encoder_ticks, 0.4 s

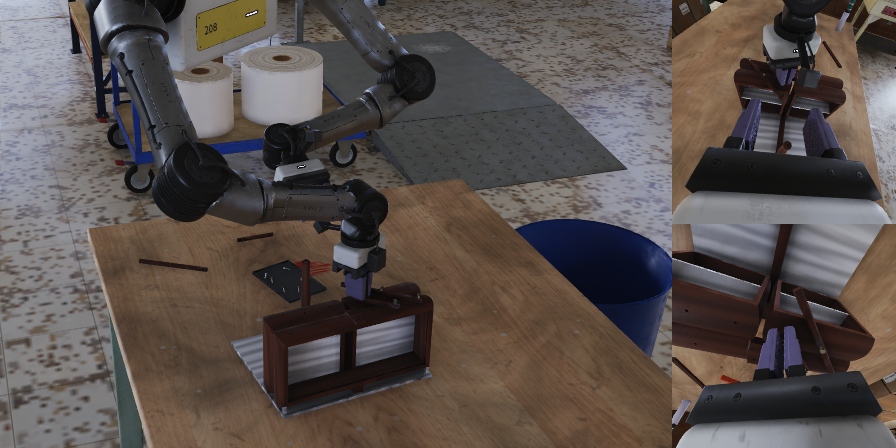R joints 50 27 -87 89 54 -75 67, 459 -110 182, 0 0 -100, 3 100 0, 6. L joints 44 21 -117 118 -39 -83 -83, 312 -29 273, 83 -43 -36, -46 -89 0, 54. Torso joints 583. Base. Camera 1321 -1507 1174, -49 74 -46, 83 56 2
2615,2361,1062,3059,2661,1195,2811,6,2550,2286,722,3394,1606,1104,1103,54,583,0,0,2048

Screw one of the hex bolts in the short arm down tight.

2533,2351,1184,3058,2600,1135,3386,0,2550,2286,722,3393,1605,1104,1103,54,584,0,0,2048
